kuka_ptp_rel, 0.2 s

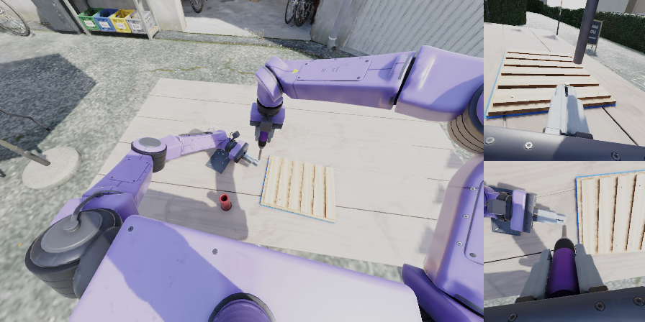R joints 127 6 57 89 108 81 36, 475 23 1031, 0 0 -100, 7 -100 0, 31. L joints 63 26 76 54 22 -90 83, 484 31 835, -34 -93 -12, -94 35 0, 2. Torso joints 768. Base. Camera 116 15 1467, 49 11 -86, 22 -97 0

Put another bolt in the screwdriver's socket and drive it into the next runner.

R: PTP_REL {A1 -0.36, A2 -0.07, A3 -0.17, A4 -0.12, A5 -0.12, A6 -0.31, A7 0.07}
R: GRIP(20.8)
L: GRIP(0.0)
